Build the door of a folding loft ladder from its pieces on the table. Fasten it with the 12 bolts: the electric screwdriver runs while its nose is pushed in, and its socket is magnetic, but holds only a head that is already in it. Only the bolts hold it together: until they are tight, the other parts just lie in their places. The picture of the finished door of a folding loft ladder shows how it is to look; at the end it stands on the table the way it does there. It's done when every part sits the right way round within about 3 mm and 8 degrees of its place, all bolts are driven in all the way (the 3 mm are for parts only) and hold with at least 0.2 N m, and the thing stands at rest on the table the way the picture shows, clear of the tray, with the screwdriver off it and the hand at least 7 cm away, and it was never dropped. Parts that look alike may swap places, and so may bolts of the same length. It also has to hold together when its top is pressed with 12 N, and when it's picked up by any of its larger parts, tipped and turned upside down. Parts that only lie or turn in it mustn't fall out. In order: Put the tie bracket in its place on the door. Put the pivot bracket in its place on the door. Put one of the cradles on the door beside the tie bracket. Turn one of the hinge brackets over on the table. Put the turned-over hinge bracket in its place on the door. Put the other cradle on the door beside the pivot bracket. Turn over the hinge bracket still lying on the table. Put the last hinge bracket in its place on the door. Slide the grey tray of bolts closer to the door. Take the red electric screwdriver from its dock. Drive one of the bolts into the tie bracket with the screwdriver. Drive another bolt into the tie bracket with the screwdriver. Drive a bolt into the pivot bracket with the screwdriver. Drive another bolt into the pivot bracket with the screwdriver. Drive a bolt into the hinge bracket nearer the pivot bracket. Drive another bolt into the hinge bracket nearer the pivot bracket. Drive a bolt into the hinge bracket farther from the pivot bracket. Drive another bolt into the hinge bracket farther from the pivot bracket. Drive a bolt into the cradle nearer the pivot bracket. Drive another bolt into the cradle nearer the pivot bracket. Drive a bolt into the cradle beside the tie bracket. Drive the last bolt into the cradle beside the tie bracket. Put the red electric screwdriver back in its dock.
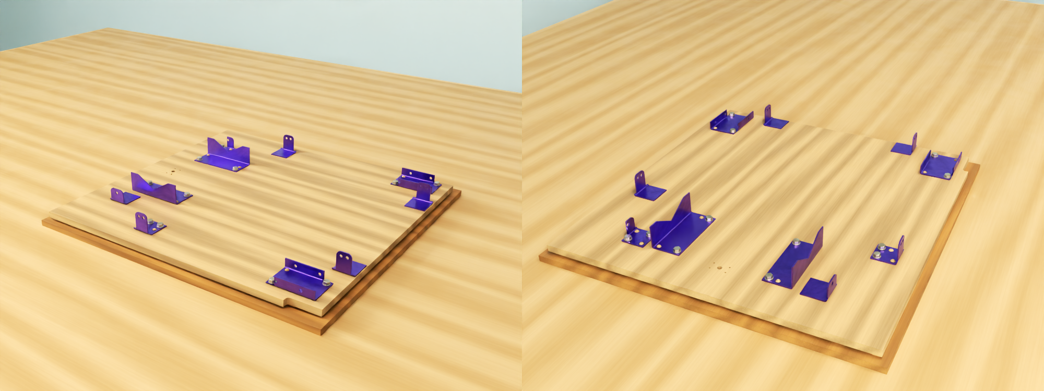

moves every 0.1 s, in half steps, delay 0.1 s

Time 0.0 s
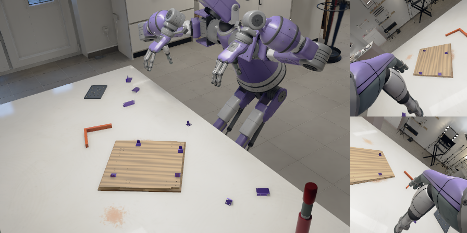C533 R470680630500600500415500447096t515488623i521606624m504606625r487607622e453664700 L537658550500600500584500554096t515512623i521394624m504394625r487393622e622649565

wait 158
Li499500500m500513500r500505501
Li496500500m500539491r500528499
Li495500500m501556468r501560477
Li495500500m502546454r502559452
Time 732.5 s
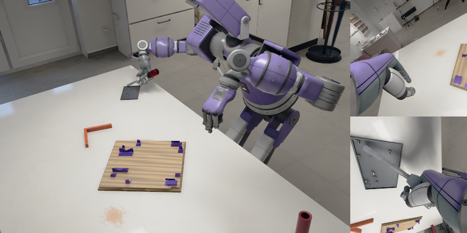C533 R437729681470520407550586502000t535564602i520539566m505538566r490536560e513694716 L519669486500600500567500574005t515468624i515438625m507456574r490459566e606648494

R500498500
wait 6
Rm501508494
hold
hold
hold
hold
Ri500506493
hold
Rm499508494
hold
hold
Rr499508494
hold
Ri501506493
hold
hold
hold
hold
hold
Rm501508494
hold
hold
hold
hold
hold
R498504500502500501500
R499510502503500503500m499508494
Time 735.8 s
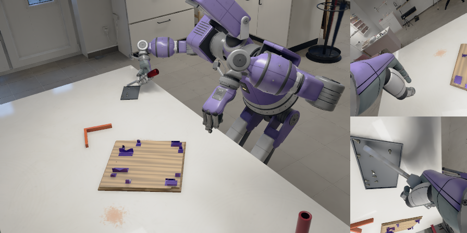C533 R437729681470520407550587502000t535564602i520539566m506538566r490536560e513694717 L519669486500600500567500574005t515468624i515438625m507456574r490459566e606648494

R497512503
R497512503502500501500
R497510503
R499508502
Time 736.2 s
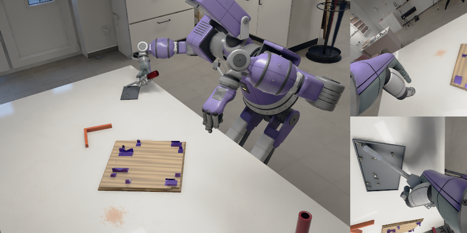C533 R436732682469520407548588503000t535564602i520539566m505538566r490536560e513695716 L519669486500600500567500574005t515468624i515438625m507456574r490459566e606648494

R499506504
R499504504
R499504504
R497502503i501506492
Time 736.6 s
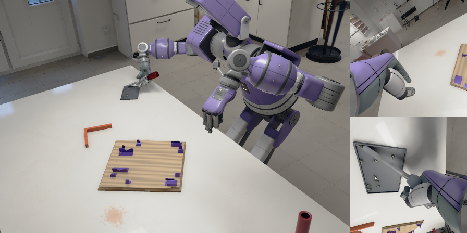C533 R436733683469520407548588503000t535564602i520539566m505538566r490536560e513695716 L519669486500600500567500574005t515468624i515438625m507456574r490459566e606648494

R497502503
R497502503m501508495
R497500503496504499500
R495498505490506500500
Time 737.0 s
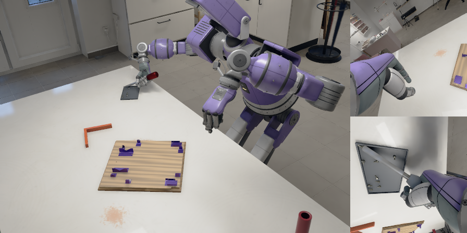C533 R435733683469520407547588504000t535564602i520539566m505538566r490536560e512695716 L519669486500600500567500574005t515468624i515438625m507456574r490459566e606648494

R493494506481512505500
R493490506469518509500
R494486508463522511500m500508494
R494486508461522511500
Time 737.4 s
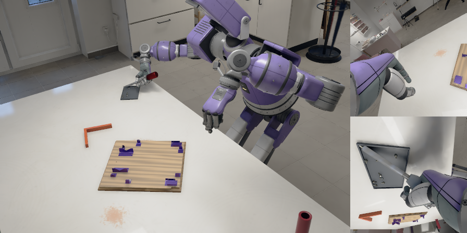C533 R433731683461503408541590485000t535564602i520539566m506538566r490536560e514699714 L519669486500600500567500574005t515468624i515438625m507456574r490459566e606648494

R494488510462524513500
R497488513462524513500i500506493
R497488515460524511500
R497490515460524511500
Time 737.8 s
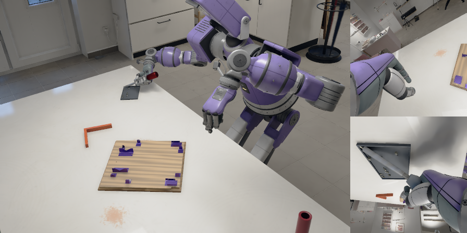C533 R432727685449475418527586457000t535564602i520539566m506538566r490536559e519707710 L519669486500600500567500574005t515468624i515438625m507456574r490459566e606648494

R497490515461524511500
R497490515461524511500
R501492512471518507500
R502496508480512503500
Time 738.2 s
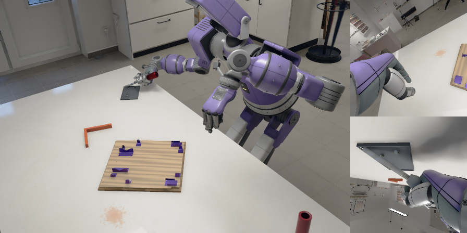C533 R431723689442450436511573432000t535564602i520539566m506538566r490536559e522715703 L519669486500600500567500574005t515468624i515438625m507456574r490459566e606648494

R503500503495504497500r500508494
R506504499509496494500
R507510496527486485500
R509518494545476479500
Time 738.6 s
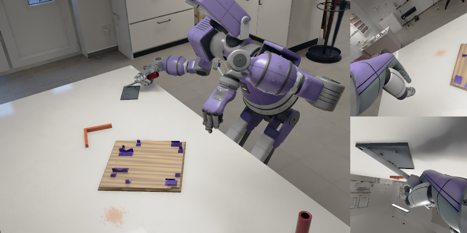C533 R432723689442450436511573433000t535564602i520539566m506538566r491536559e523717702 L519669486500600500567500574005t515468624i515438625m507456574r490459566e606648494

R508522492556470475500
R508522490559468472500i501506492r499508494
R506522488561468471500
R506524488559470472500
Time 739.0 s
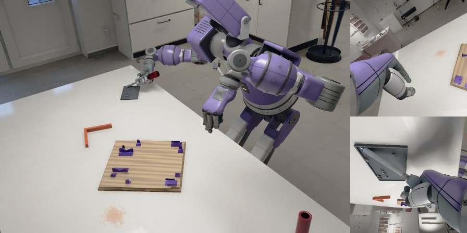C533 R434728685454488412534589470000t535564602i520539566m506538566r491536559e520705711 L519669486500600500567500574005t515468624i515438625m507456574r490459566e606648494

R502520491548476479500
R501512496529486485500
R500506500514492491500
R498504500505498495500
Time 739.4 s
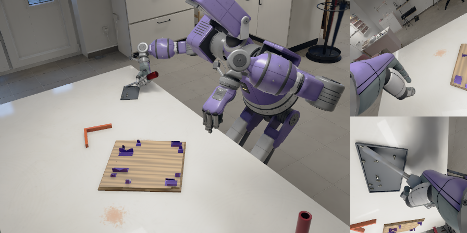C533 R435733683469519407547588502000t535564602i520539566m506538565r490536559e513695716 L519669486500600500567500574005t515468624i515438625m507456574r490459566e606648494

R494500501494506499500
R495494503482512504500
R496490507473516508500
R496488507465520510500
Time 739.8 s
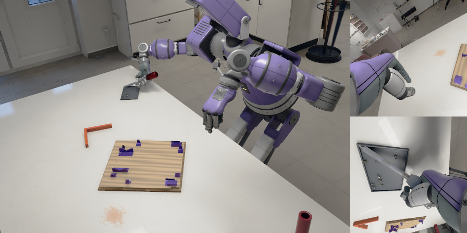C533 R434732683465512407544589494000t535564602i520539566m506538565r490536559e513695716 L519669486500600500567500574005t515468624i515438625m507456574r490459566e606648494

R494488508461522511500r499508495
R494488510462524513500m499508495
R494488512462524513500
R495488513461524511500
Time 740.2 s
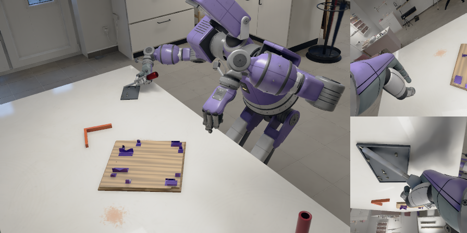C533 R432728685452484414532588466000t535564602i520539566m505538566r490536559e518704712 L519669486500600500567500574005t515468624i515438625m507456574r490459566e606648494

R495488515460524511500
R497490515460524511500
R497490513463522511500m501508494
R498488511467520510500r500508494e511538460
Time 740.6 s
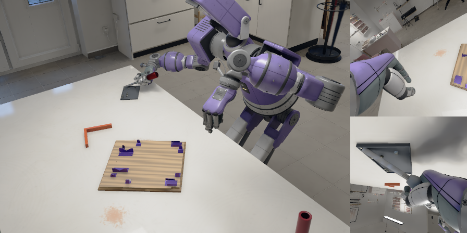C533 R431724688443457430516577439000t535564602i520539566m505538566r490536560e522712706 L519669486500600500567500574005t515468624i515438625m507456574r490459566e606648494

R501488506477516505500
R504488501488508501500
R510484498
R515476494i501506493
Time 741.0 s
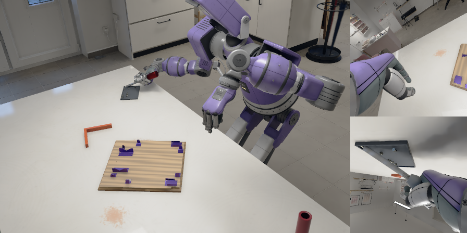C533 R432721689440446441508569428000t535564602i520539566m506538566r491536559e524718700 L519669486500600500567500574005t515468624i515438625m507456574r490459566e606647494

R519470492
R519470492
R513478495
hold
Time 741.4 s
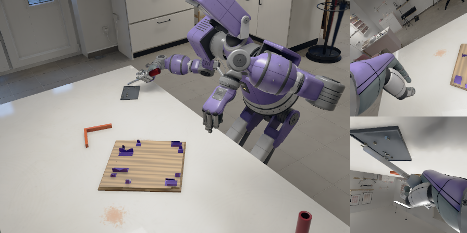C533 R435716688439446442508569428000t535564602i521539566m506538566r491536559e529718701 L519669486500600500567500574005t515468624i515438625m507456574r490459566e606647494

hold
Rr499508494
R500498500500500500500i500506493m499508494
hold
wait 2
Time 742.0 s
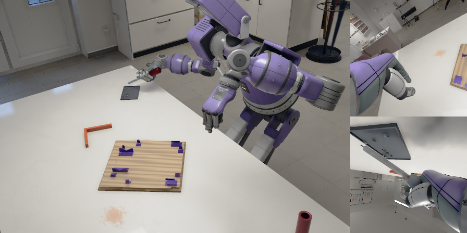C533 R436715688440445442507568428000t535564602i520539566m505538566r490536559e530718701 L519669486500600500567500574005t515468624i515438625m507456574r490459566e606647494

hold
Rm500508494
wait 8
Ri501506492m501508494
hold
hold
Rm500508494
hold
hold
hold
hold
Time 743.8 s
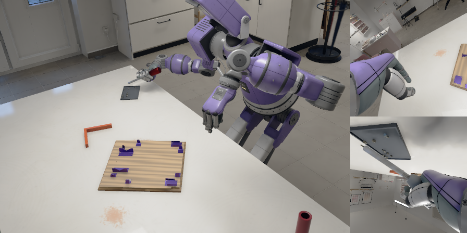C533 R436715688440445442507568428000t535564602i520539566m506538565r490536559e530718701 L519669486500600500567500574005t515468624i515438625m507456574r490459566e606647494

hold
Rm499508494
hold
Rr499508495
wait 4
Rm500508495
hold
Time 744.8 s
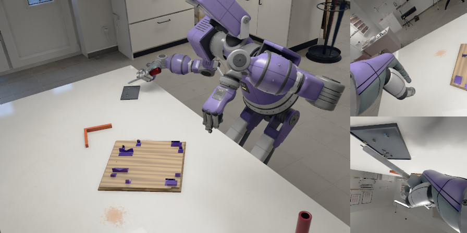C533 R436715688440445442507568428000t535564602i520539566m505538566r490536560e530718701 L519669486500600500567500574005t515468624i515438625m507456574r490459566e606647494

Ri500506493
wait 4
Rr499508494
hold
Rm500508494
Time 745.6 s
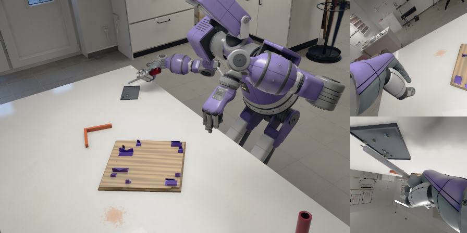C533 R436715688440445442507568428000t535564602i520539566m505538566r490536560e530718701 L519669486500600500567500574005t515468624i515438625m507456574r490459566e606647494

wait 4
Rm501508494
Ri501506492
hold
hold
Rm500508494
hold
Rr500508494
hold
Rm499508494
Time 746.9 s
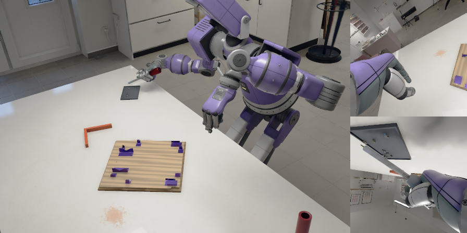C533 R436715688440445442507568428000t535564602i520539566m506538566r490536559e530718701 L519669486500600500567500574005t515468624i515438625m507456574r490459566e606647494

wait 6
Rr499508494
R497496497500500498500
R493492487
R485484473499500496500m500508494
R475474454499500494500
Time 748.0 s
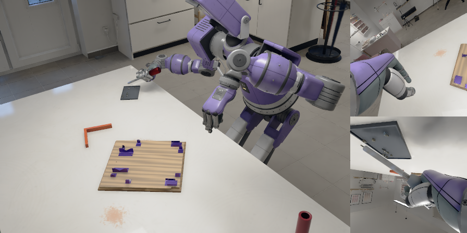C533 R435715687440445442508568427000t535564602i520539566m505538565r490536559e530718700 L519669486500600500567500574005t515468624i515438625m507456574r490459566e606647494

R467464438498498492500
R461460421498498490500
R460456409497498488500
R464456399497498486500
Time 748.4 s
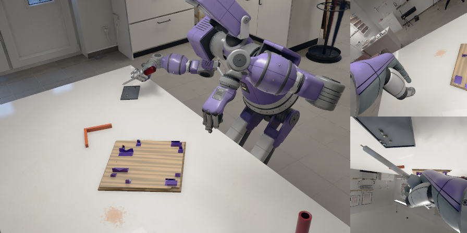C533 R429708674438447443511566426000t535564602i520539566m505538565r490536559e528719699 L519669486500600500567500574005t515468624i515438625m507456574r490459566e606647494

R468458399496498484500
R468462399494498485500
R468462399494496485500
R472466396496496484500
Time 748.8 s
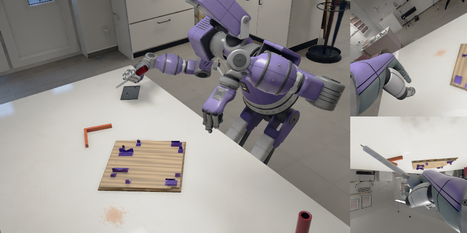C533 R421700653434451444518562424000t535564602i520539566m505538565r490536559e522719699 L519669486500600500567500574005t515468624i515438625m507456574r490459566e606647494

R475468393496498484500
R477468392496498482500i500506493
R479468392496498482500e437482494
R480474394496496482500
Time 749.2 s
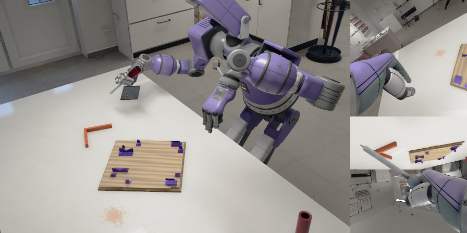C533 R415693631430455444526557422000t535564602i520539566m505538565r490536559e512716699 L519669486500600500567500574005t515468624i515438625m507456574r490459566e606647494

R481478393496496482500
R483482393496496482500
R487482392496496482500
R489484392497496480500r499508495
